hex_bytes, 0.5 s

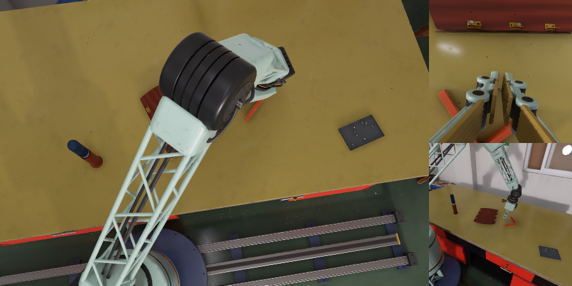R 67 1170 548, -30 94 17, -28 -25 93, 6. Base. Camera 1235, -1 95 30, 100 1 0

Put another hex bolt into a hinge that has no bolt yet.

C08A9D98CA4B6AF4EAFFB800800800
